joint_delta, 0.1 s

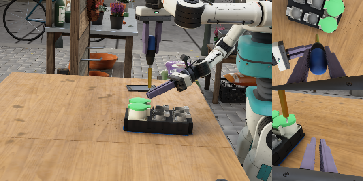R joints 24 35 -75 111 -30 -43 -98, 472 -8 834, 80 46 -39, 44 -89 -14, 11. L joints 87 24 -74 91 88 -102 8, 477 72 1036, 2 -7 -100, 86 52 -2, 36. Torso joints 401. Base. Camera 337 1789 1363, 10 -96 -27, -99 -12 6

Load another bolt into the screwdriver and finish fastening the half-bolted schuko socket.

R534542514521627504512505 L544547452496561493440490 T507 B500500500
